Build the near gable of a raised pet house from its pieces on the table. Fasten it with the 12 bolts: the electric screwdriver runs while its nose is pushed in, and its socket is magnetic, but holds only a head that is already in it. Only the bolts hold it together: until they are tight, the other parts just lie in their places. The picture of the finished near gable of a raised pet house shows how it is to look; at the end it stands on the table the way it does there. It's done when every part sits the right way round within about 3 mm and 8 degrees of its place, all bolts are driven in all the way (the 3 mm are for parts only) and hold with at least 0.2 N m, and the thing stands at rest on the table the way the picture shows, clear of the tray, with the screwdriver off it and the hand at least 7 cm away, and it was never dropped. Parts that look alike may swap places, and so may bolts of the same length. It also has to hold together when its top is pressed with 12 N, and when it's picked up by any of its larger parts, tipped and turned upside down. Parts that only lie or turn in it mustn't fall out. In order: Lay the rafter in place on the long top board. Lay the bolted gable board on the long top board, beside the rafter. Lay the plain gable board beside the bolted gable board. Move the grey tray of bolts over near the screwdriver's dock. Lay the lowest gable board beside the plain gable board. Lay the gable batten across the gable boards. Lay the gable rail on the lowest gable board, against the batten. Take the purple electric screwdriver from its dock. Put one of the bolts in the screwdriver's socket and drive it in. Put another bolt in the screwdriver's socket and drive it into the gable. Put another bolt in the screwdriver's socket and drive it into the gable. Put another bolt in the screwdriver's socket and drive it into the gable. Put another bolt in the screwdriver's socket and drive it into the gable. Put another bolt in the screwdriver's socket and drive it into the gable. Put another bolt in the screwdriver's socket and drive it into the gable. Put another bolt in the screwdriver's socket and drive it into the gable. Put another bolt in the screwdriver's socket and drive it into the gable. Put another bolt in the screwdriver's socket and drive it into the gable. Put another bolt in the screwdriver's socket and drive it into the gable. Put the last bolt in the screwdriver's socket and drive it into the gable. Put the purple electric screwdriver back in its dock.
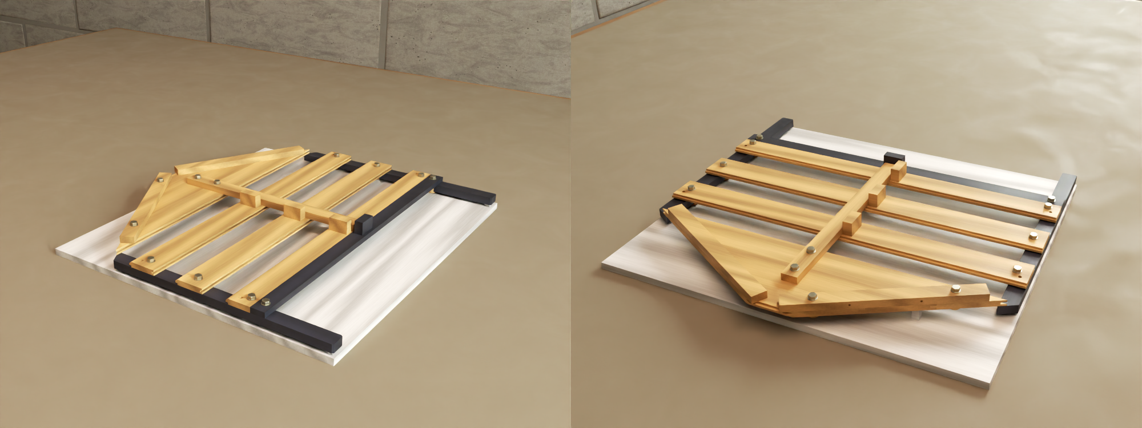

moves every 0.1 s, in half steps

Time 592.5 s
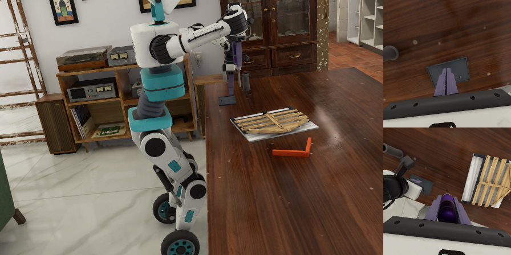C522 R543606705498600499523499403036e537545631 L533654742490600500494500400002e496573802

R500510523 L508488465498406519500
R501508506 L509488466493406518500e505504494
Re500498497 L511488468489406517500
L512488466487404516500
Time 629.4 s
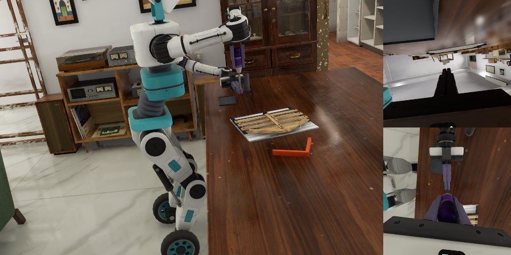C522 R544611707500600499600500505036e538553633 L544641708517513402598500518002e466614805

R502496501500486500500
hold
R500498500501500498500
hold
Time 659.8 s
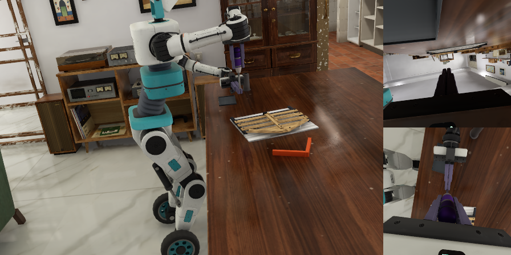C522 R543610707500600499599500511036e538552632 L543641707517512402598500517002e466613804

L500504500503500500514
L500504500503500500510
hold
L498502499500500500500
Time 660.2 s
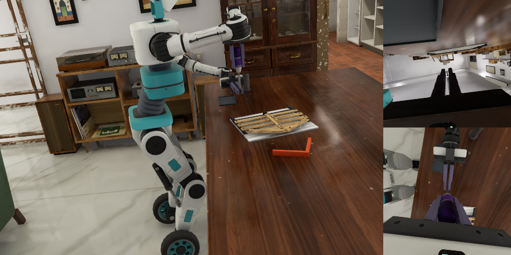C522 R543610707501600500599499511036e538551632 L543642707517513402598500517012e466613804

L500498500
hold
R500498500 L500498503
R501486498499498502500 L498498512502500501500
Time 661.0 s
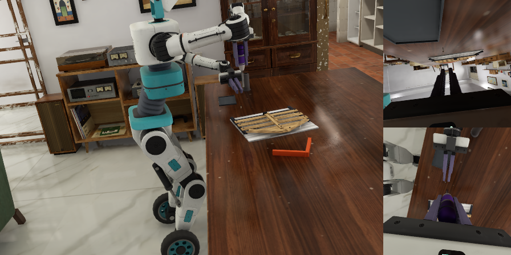C522 R549607700500600499598500519036e538551628 L543643713518535408598501519012e467605811

R555508426500478500500 L503516528561492514500
R556510422500476500500 L501514534563492515500
R556510422500478500500 L500512538563490515500
R557508420500478500500 L497506544563488518500
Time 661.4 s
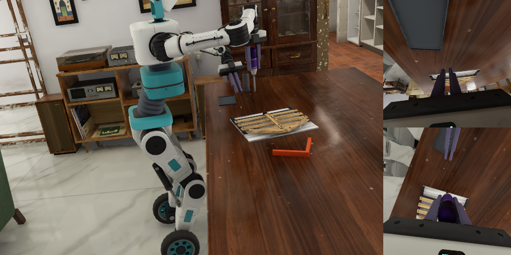C522 R561610683500600500594500535036e536554614 L543646720517574435597500526012e477584816

R557508417498476499500 L498500553562486519500
R557508417498476499500 L495492566559482520500
R557510420500476500500 L491484578555478521500
R557510420500476500500 L485474585552476522500e535436477
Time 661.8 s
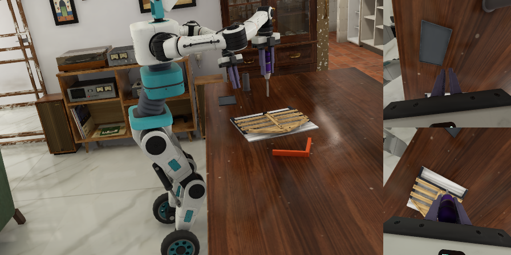C522 R574612665499600500585500552036e532556604 L542643735511596475592500540012e487569812

R556510419498476499500e486500470 L480468584548474523500
R557508420498476499500 L479472568538478520500
R560506423500476497500 L483480546524486515500
R559512421498476499500 L490494525512492510500
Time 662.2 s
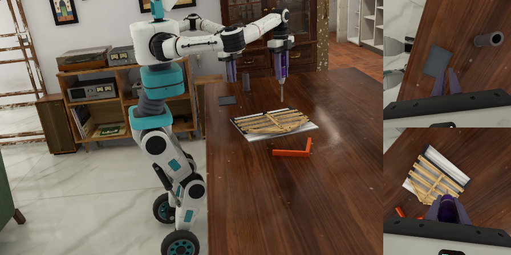C522 R587615647500600500574500567036e530557599 L538638749501600499585500553012e491559808

R560510420498476499500
R560510420498476499500 L498500499
R557510423498476499500
R550514435498480499500
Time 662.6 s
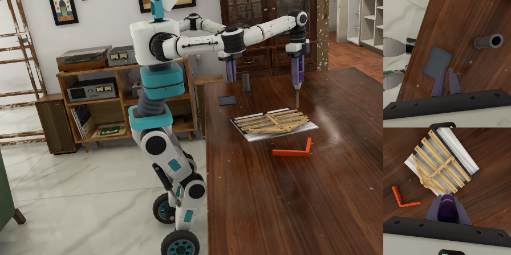C522 R600617630499600499562501579036e531558600 L538638749500600500585500553012e492558807

R540520450498484499500
R524526471
R512528489498496499500
R503518497
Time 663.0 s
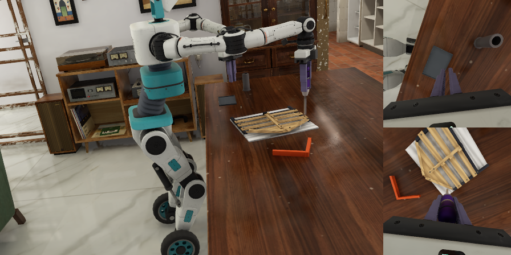C522 R604624624500600498557501582036e532560603 L538638749500600500585500553012e492558807

hold
hold
hold
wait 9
R497498503
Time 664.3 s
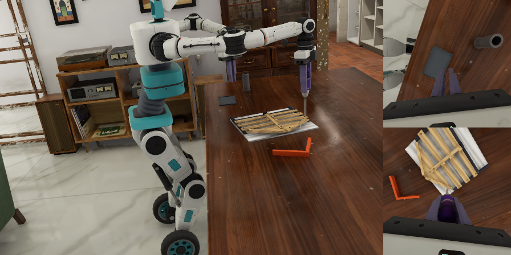C522 R604624624500600498557501582036e532560603 L538638749500600500585500553012e492558807

R495500506
R494504508
R492504506
R493504505
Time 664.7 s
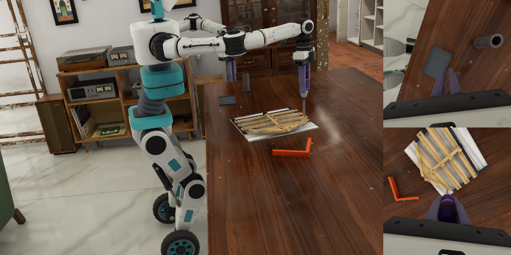C522 R603625626500600498557501582036e532561602 L538638749499600500585500553012e492558807

R497504503502500501500
R500506503
R500506503
R500504500
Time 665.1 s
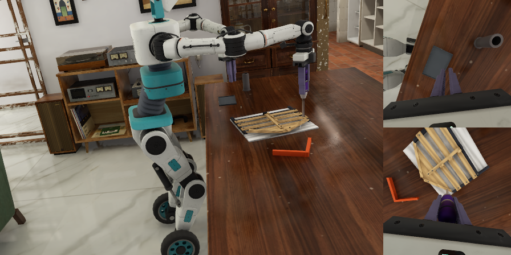C522 R603626626499600499557501582036e532562602 L538638749500600500585500553012e492558807

R498502499
R498502499
R499502502
R499502502
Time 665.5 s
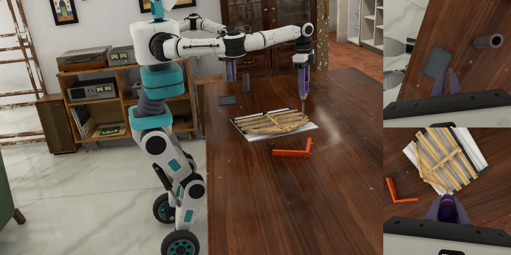C522 R603628626499600499557501582036e532562602 L538638749500600500585500553012e492558807

R500502500
R501502498
R500502500
R500502500
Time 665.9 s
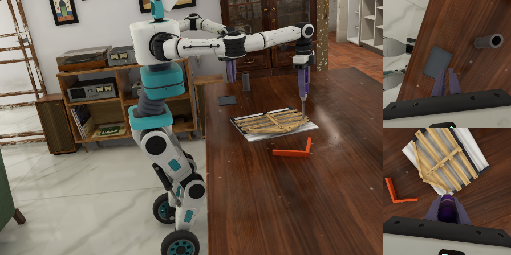C522 R603629626499600499557501582036e532563602 L538638749500600500585500553012e492558807

R500502500
R500502500
R499502502
R499502502
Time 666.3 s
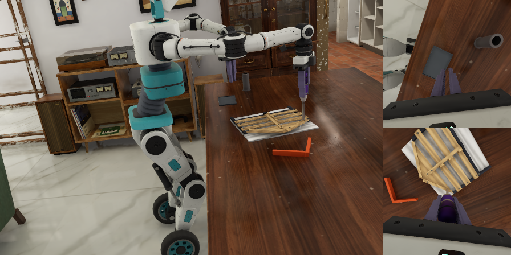C522 R603630626499600499557501582036e532563602 L538638749500600500585500553012e492558807

R500504500
R500504500
R500498500
hold
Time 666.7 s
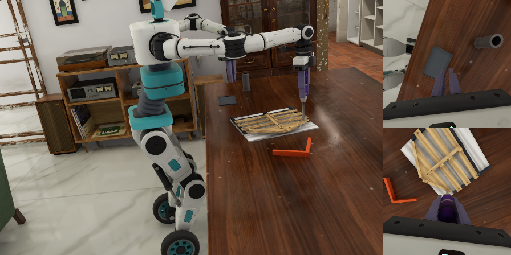C522 R603630626499600499557501582036e532563602 L538638749500600500585500553012e492558807

hold
hold
hold
hold
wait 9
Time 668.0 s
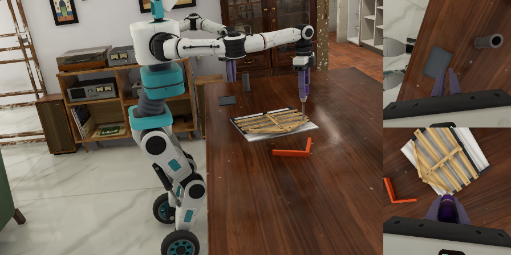C522 R603630626499600499557501582036e532563602 L538638749500600500585500553012e492558807

hold
hold
hold
hold
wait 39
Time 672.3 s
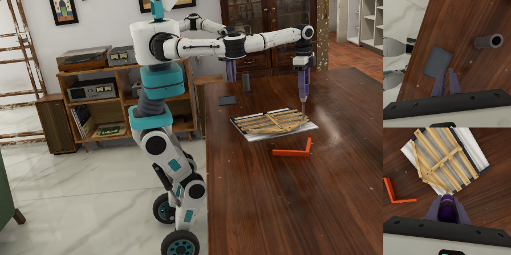C522 R603630626499600499557501582036e532563602 L538638749500600500585500553012e492558807

hold
hold
hold
hold
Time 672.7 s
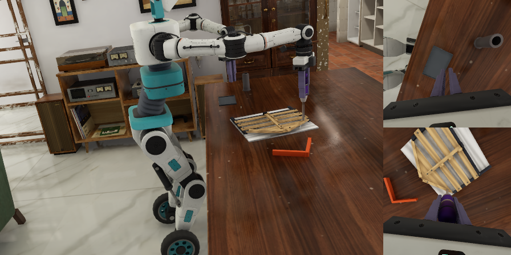C522 R603630626499600499557501582036e532563602 L538638749500600500585500553012e492558807

hold
hold
hold
hold
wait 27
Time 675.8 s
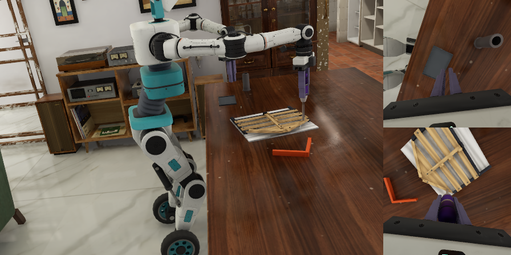C522 R603630626499600499557501582036e532563602 L538638749500600500585500553012e492558807

hold
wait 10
L500500497500502500508
R499492502 L504506480500514500500
R499484502 L508514455500526500500
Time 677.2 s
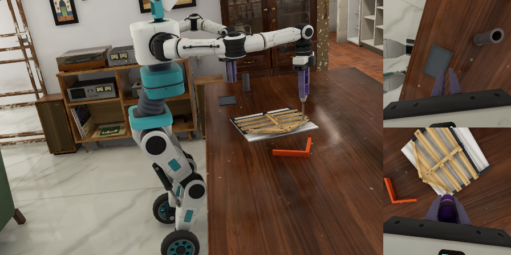C522 R603629626499600499557501582036e532563602 L538639746499600500588500547015e493559806

R500476500 L512522438500538500500
R500470500 L511528429500546500500
R502458501 L512528425500548500500
R502450501 L515526425498548499500
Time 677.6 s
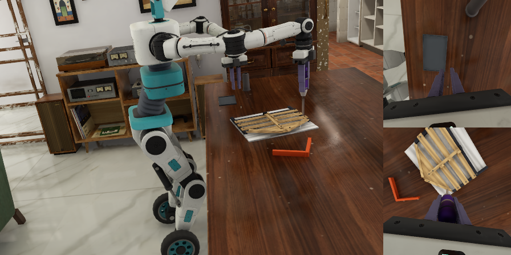C522 R603622626499600499557501582036e532561602 L541645730499600501599501515020e502562794

R500450500 L514524426498548499500
R497456500 L512524428498548499500
R499472502 L511522436498542499500
L509520451500532500500
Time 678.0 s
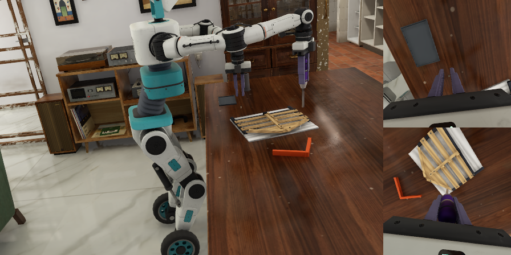C522 R603615626499600499557501582036e532557603 L544650715499600500598501481020e509566781

L506512474501518498500
hold
L500498500498500499500
R500496500
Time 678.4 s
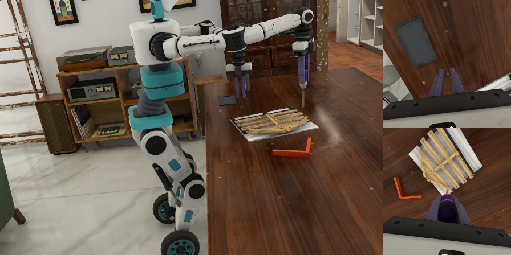C522 R603615627499600499557501582036e532557603 L545651713499600500597501476020e510567778

L500500500
hold
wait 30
L498508499500500500492
L498526499
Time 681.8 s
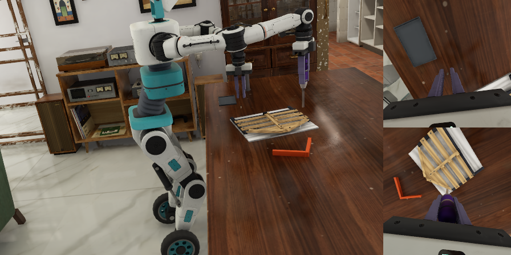C522 R603615626499600499557501582036e532557603 L544652713500600500597501476020e510568778

L496536499500500500492
L496534499
L498528499
L500522497500500500495
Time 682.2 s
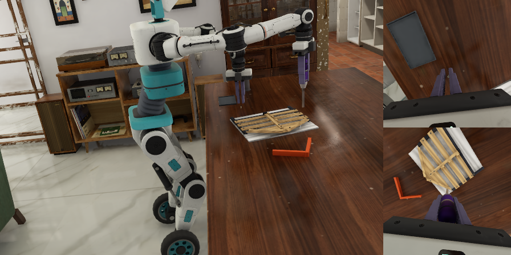C522 R603615626499600499557501582036e532557603 L544659713499600500597501476012e510572777

L498514496
L498508493
L498502493498500499497
L496500492
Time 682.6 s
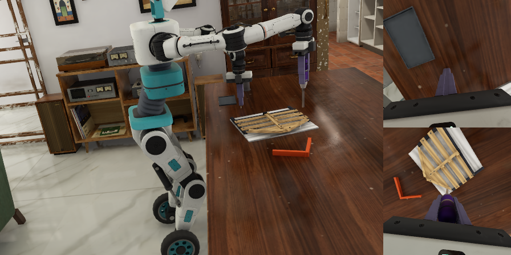C522 R603615626499600499557501582036e532557603 L544661711499600500597501476000e510573775

L498498493
L499496492
L499492494
L498488496
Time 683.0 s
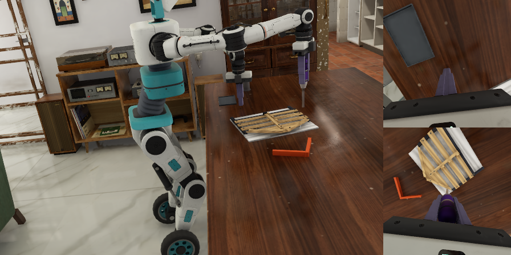C522 R603615626499600499557501582036e532557603 L543660710500600500597500476000e510573775

L498488499
L500492500
L500496500500500500514
hold
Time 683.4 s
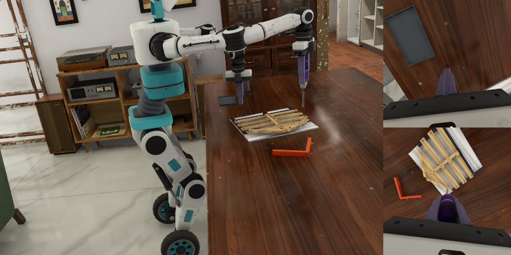C522 R603615626499600499557501582036e532557603 L543658710500600500597500476000e510572775

hold
hold
hold
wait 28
L498500499500500500497
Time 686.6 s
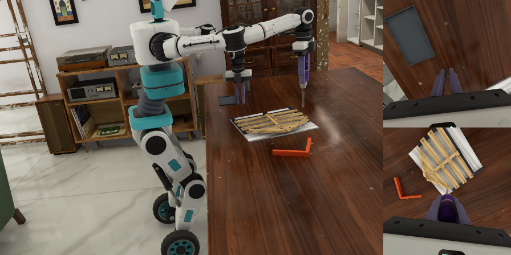C522 R603615626499600499557501582036e532557603 L543658710500600500597500476014e510572775

L498504490500502500500
L498506483502504501507
L497504487
L498500496
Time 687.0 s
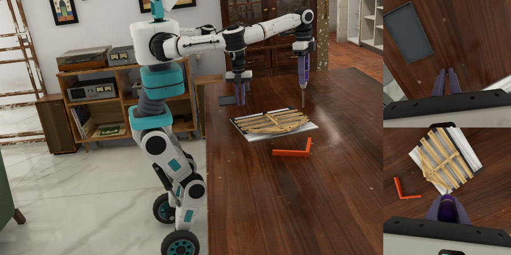C522 R603615626499600499557501582036e532557603 L543659707499600501597501475011e511572772

hold
hold
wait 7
L500502500498502499500
L500506500500508497500
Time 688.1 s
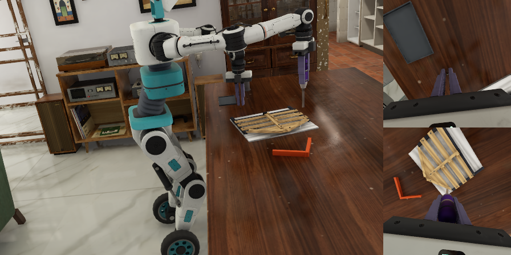C522 R603615626499600499557501582036e532557603 L543659707500600500597501474011e511572772

L500510500501512498500
L500510500500512500500
L502510501500508500500
L502512501
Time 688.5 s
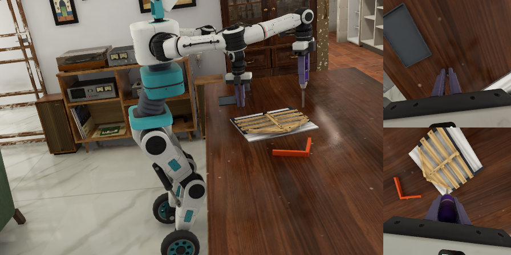C522 R603615626499600499557501582036e532557603 L543661707500600501594500467011e511573772

L500510500
L500506500
L500504500
L498504499
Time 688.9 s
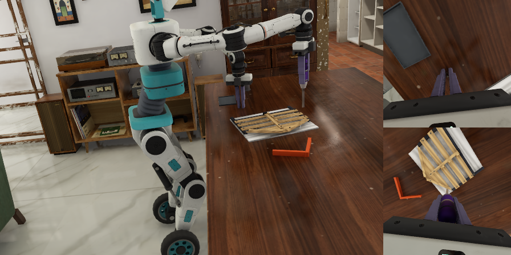C522 R603615626499600499557501582036e532557603 L543663707500600501594500466011e511574772

L498504499
L500504500
L500504500
L500500500
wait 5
L500500500500500500495
L500502500
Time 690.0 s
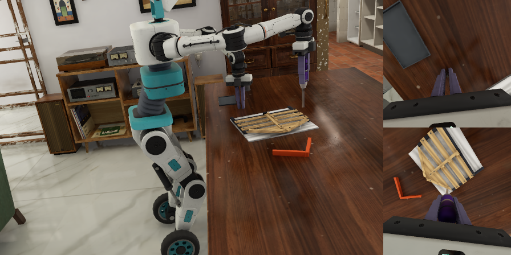C522 R603615626499600499557501582036e532557603 L543664707500600501594500466011e511575771

L499504502
hold
L499504502500500500497
hold
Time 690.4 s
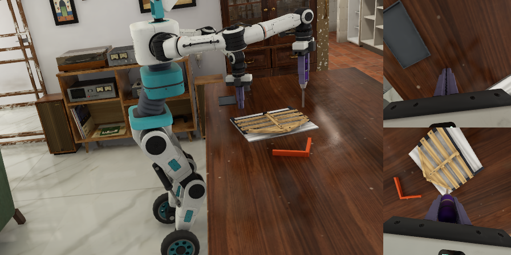C522 R603615626499600499557501582036e532557603 L543664707500600500594500466002e511575771

hold
hold
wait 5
R494496508500506500500 L500496500
R480494525500520500500 L500478500
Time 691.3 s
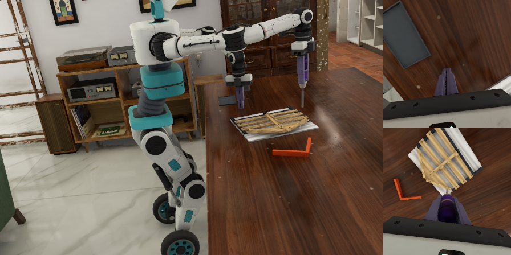C522 R602615628499600499560501580036e532557603 L543663707500600501594500466002e511575771

R465492546500536500500 L500460503
R453490567500552500500 L499454507497498500500
R447488578502560501500 L497460513489486504500
R443486580502564501500 L499466527477468507500
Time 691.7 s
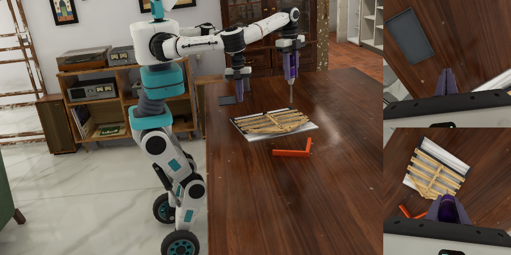C522 R592613642500600499586501550036e530557600 L543654709499600495597500474002e510570776

R442484581502564501500 L498470540461452507500
R442484581502564501500 L501474550447438506500
R443486580502564501500 L503478544438440501500
R443488577502564501500 L504480524430454494500
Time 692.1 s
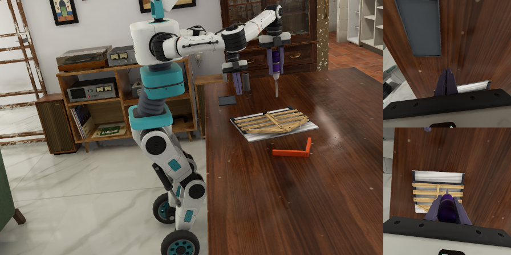C522 R579610660500600500600500504036e531557602 L543648719508589455599500516002e494576803

R443486577500566500500 L505480497426474489500
R444486578500566500500 L504482473425492485500
R447486578502564501500 L503484458424504482500
R447486575502562501500e514484540 L503488456424506482500
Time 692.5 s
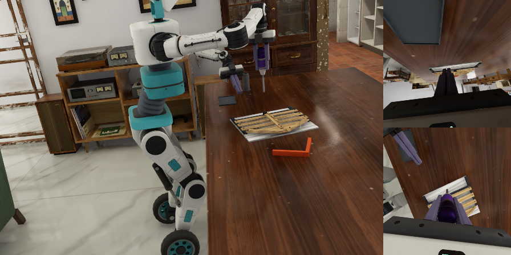C522 R567608676500600500590500457036e534555608 L544644713518550415598501521002e474593814

R447486575502562501500 L502488460429506483500
R445488577500564500500 L498488470442506486500
R443490577500564500500 L498490480459504490500
R441488579500564500500 L499494489481502495500
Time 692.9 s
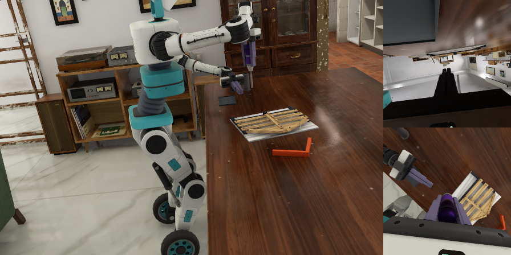C522 R554606693500600500560499420036e537552620 L544642708518514403598500518002e466612804

R443486577502562501500
R445488571502560501500
R456498557500550500500e499484548 L498500499
R475512534500530500500
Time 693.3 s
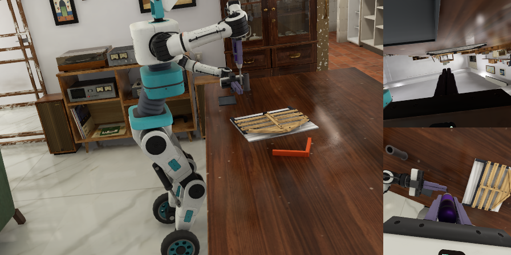C522 R543605707501600499524499403036e538548633 L544642707517513402598500517002e466614803

R491518514
R497510503502504501500
hold
R500498500
hold
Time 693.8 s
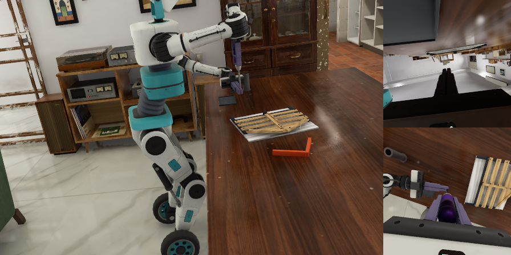C522 R543607708500600500521500402036e538549634 L544642707517514402598500517002e466614804

hold
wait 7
R502500491507500501500
R502502481517500501500
R503504471527500504500
